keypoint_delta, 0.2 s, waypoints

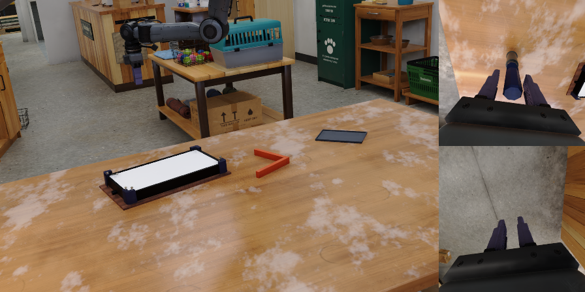R -386 451 2102, -2 100 7, 35 7 -94, 26. L -673 395 1195, 1 100 0, 94 -1 34, 52. Base. Camera 583, -3 35 94, 100 10 0

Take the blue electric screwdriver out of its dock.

R500500500500500499500500499 L501509500498500500498500500 B500500500
